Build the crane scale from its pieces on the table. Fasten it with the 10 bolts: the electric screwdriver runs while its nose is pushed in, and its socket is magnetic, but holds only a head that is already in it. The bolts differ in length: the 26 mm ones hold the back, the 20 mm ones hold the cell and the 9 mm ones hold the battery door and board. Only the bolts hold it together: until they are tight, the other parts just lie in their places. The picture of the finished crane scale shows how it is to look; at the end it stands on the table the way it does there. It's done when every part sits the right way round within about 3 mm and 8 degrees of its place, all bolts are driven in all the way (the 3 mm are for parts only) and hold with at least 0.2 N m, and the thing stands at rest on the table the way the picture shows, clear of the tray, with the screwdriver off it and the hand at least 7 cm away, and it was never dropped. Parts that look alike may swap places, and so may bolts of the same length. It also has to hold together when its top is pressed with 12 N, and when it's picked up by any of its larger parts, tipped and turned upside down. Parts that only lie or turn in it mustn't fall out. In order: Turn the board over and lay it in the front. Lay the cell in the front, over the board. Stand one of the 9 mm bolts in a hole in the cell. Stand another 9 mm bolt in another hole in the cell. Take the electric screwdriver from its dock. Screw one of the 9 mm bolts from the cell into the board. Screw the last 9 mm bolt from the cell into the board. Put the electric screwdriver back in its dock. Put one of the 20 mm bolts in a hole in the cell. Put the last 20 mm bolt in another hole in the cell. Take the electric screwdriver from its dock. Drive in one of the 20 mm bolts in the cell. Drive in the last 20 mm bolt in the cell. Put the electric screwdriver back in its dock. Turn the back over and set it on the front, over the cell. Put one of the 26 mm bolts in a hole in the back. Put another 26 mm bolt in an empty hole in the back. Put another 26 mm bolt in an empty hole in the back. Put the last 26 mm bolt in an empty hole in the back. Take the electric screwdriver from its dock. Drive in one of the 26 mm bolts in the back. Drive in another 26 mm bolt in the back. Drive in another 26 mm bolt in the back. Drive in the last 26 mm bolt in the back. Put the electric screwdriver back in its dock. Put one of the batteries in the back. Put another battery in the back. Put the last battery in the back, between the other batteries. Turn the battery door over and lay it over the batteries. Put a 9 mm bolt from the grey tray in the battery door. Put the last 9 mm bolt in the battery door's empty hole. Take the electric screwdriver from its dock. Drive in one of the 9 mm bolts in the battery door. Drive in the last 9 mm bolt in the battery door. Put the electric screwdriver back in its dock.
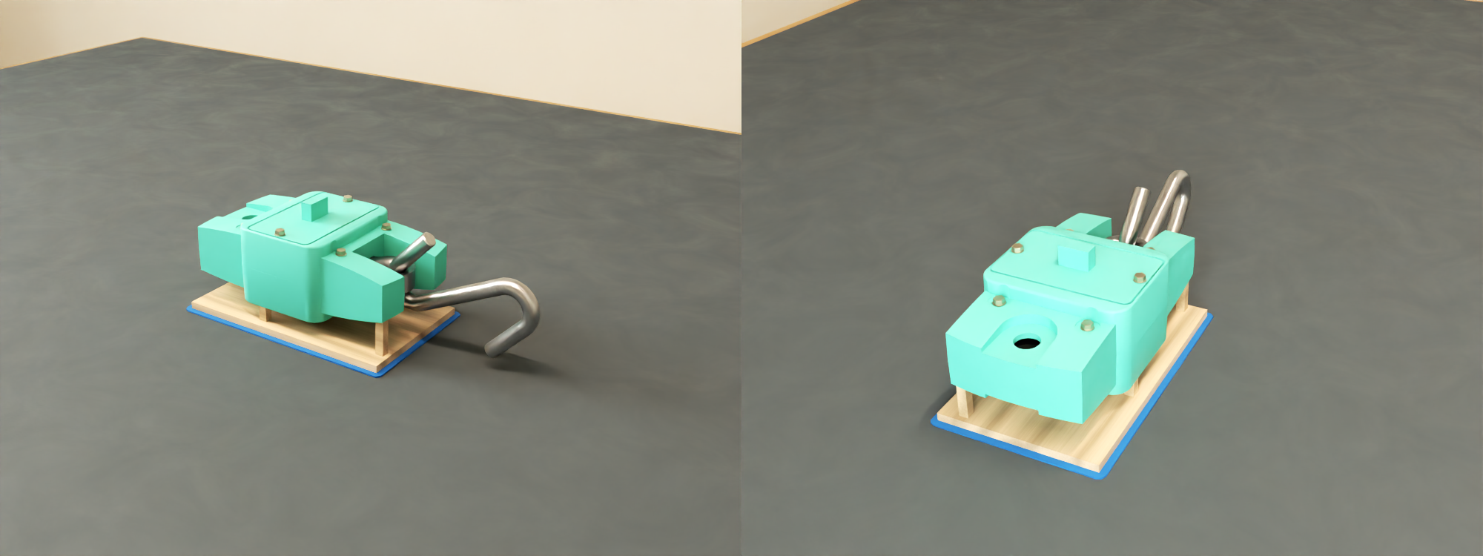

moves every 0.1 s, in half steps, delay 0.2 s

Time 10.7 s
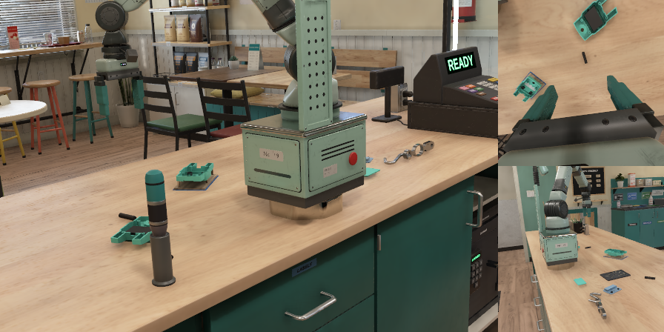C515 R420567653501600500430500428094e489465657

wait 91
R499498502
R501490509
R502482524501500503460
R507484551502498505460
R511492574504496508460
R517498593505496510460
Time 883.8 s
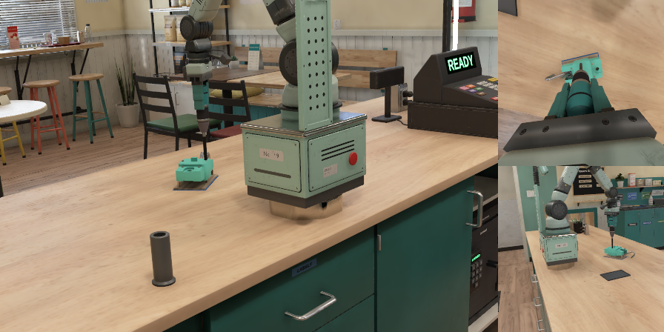C515 R465580724500600500475500403036e505461686

R503500499
R504500501
R501500503
R499502502
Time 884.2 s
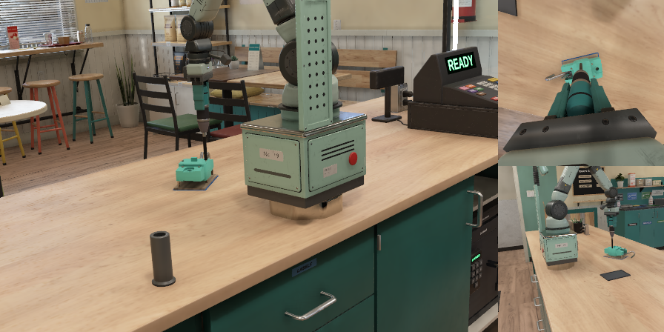C515 R465580724499600500476500403036e505461685

hold
R500502500
hold
hold
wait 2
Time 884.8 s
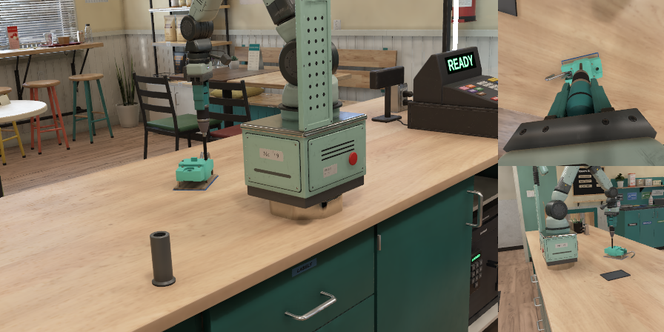C515 R465580724500600500476500403036e505461686

R500504500
R500506500
hold
R500506500
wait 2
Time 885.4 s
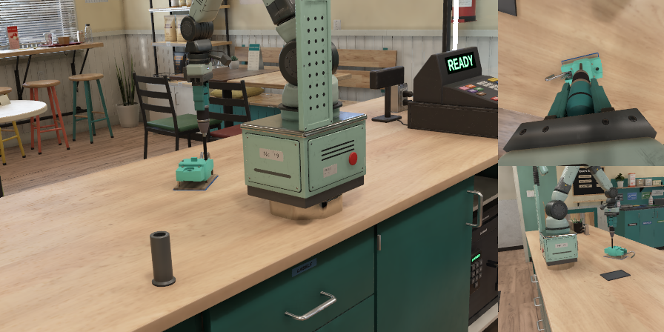C515 R465580724500600500475500403036e505461686

hold
hold
hold
hold
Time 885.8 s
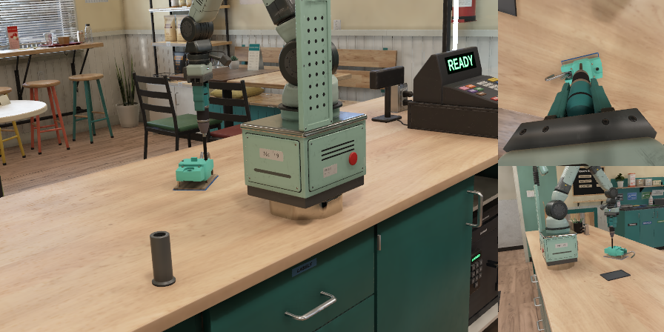C515 R465581724500600500475500403036e504461686

hold
hold
R500506500
hold
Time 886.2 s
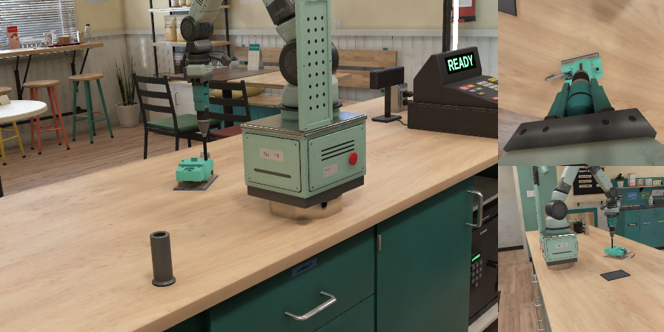C515 R465581724500600500476500403036e504461686

hold
hold
hold
hold
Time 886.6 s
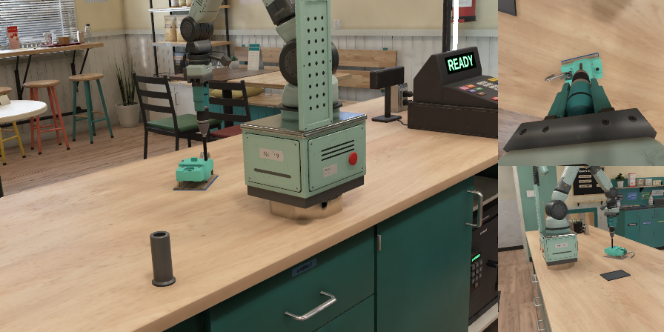C515 R465581724500600500476500403036e504461686

hold
hold
hold
R499506502
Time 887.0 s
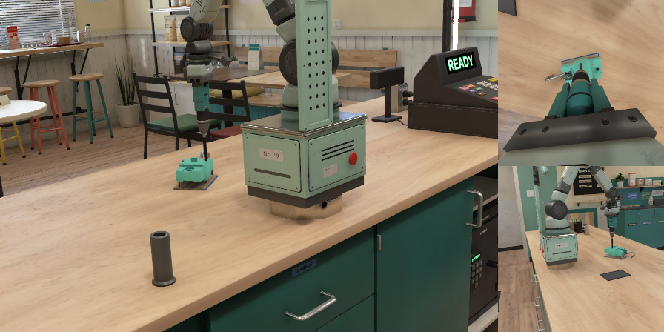C515 R465581724500600500476500403036e504461686

hold
hold
R500504500
hold
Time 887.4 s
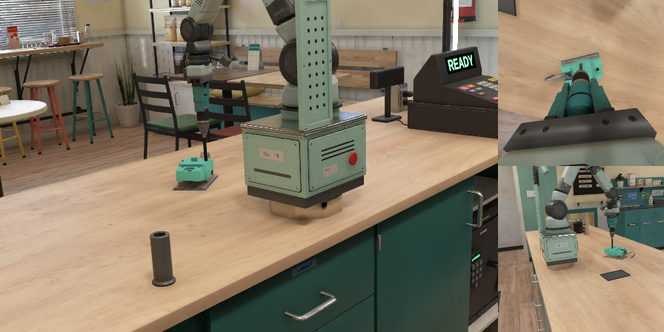C515 R465581724500600500476500403036e504462686

hold
hold
R500506500
hold
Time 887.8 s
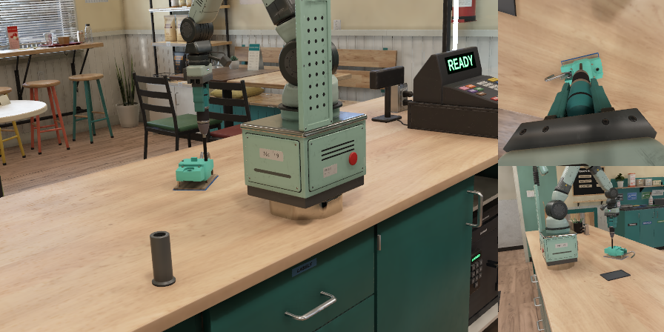C515 R465581724500600500476500403036e504462686

hold
hold
R502506501
hold
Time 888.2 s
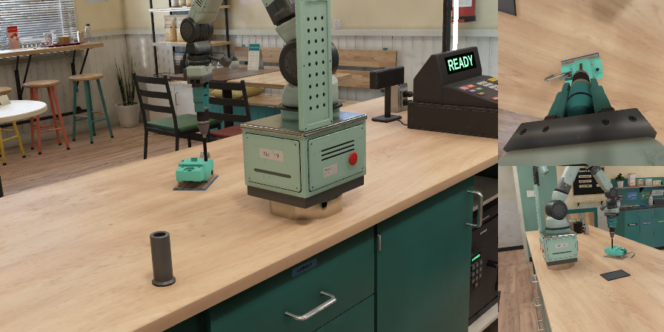C515 R465581724500600500477500403036e504462686

hold
hold
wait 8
R500494500
R501480498
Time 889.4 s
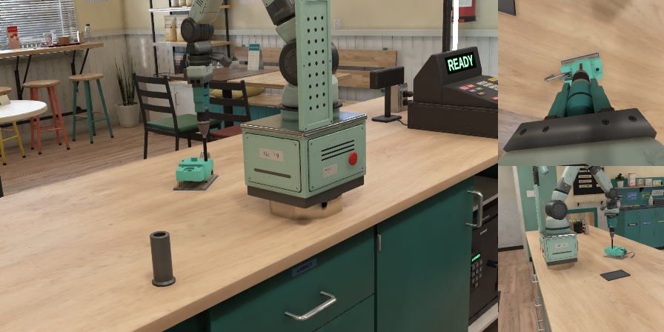C515 R465582724499600500476500403036e504462686

R501482498
hold
hold
hold
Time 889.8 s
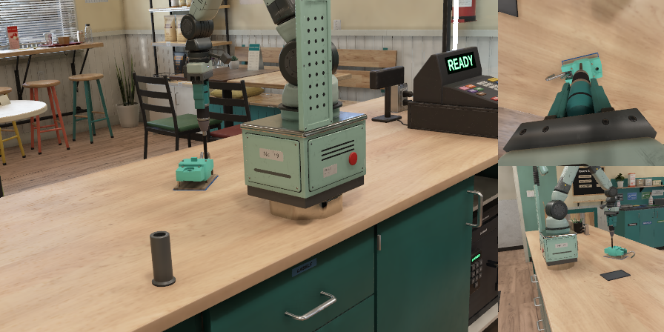C515 R465579724500600500475500403036e505461685

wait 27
R500496500
R500488500
R497480501
R481474506
R461474509
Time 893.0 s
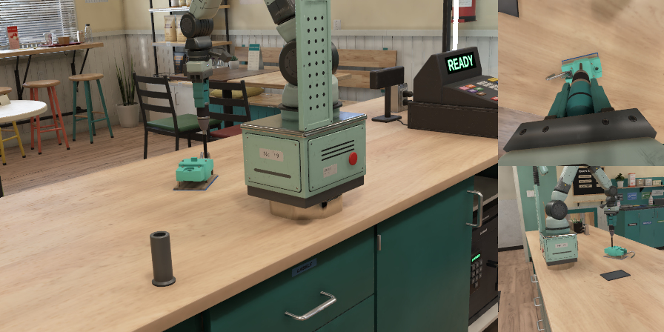C515 R465578724500600500475500403036e506460685

R445482512
R436494513
R440502512
R449508511500500500500
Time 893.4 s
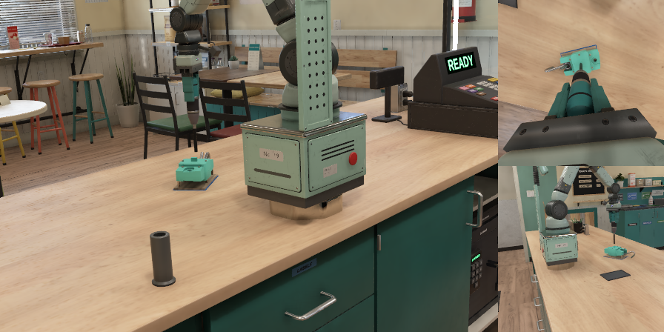C515 R456574726500600500476500403036e504461685

R468516507
R486522503
R496518501
R500510500
